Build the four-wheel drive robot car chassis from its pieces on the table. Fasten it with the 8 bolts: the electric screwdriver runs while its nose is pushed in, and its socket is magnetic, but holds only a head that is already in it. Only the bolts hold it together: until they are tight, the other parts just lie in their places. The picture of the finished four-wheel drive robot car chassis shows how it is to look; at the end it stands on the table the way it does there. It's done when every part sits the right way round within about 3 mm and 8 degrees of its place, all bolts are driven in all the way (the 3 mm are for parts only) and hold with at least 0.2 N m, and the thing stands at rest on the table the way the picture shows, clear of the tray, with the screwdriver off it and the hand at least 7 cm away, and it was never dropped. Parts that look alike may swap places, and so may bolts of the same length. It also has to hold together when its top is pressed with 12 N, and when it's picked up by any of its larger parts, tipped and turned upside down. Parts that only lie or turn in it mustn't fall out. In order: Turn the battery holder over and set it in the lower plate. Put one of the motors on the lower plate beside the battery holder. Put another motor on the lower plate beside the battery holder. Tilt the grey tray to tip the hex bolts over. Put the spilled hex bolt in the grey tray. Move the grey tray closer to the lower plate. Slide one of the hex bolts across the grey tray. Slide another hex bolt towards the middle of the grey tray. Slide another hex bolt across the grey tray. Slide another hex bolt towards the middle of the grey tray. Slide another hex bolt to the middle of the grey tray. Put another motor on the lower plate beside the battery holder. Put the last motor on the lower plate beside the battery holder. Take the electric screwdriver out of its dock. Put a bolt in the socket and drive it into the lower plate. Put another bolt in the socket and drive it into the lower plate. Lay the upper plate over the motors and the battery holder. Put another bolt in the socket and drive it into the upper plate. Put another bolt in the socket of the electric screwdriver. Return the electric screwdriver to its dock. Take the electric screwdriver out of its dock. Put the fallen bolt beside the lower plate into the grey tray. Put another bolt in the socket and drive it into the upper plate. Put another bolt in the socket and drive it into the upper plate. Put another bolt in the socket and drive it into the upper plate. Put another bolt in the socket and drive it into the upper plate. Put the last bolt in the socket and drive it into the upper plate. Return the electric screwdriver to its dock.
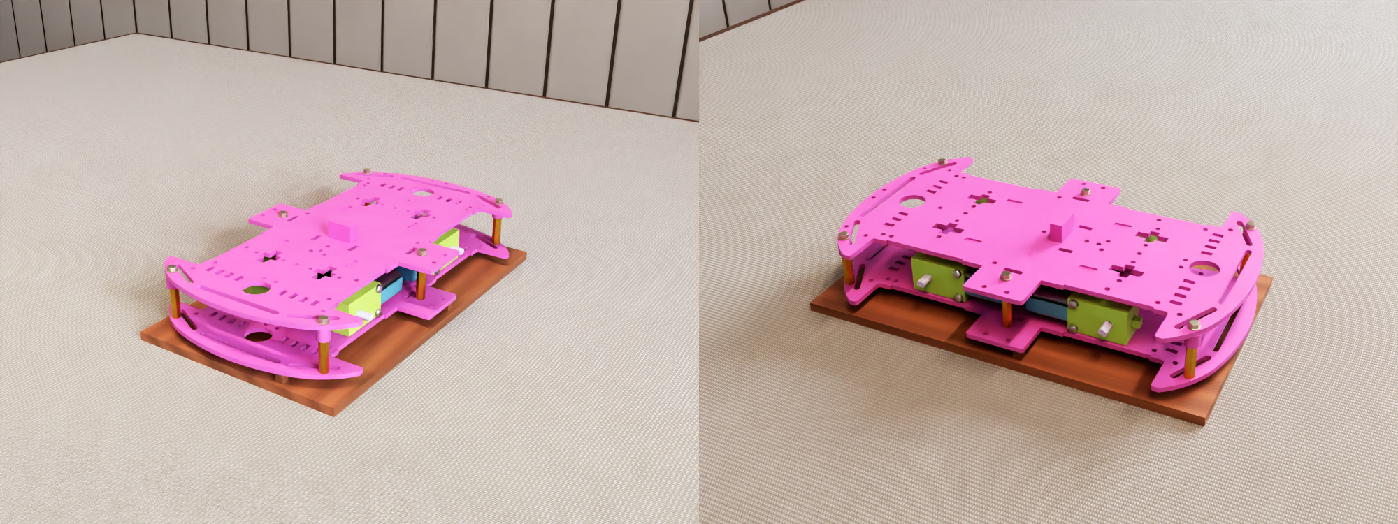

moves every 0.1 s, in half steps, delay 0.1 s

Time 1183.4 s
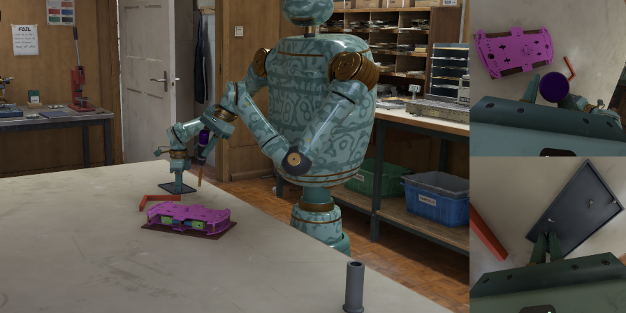C513 R450655771501600500508500600010e496587826 L476601698449586500439464570032e548600664

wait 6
R500500498
R500498498
R500498498500500500497
R502496500
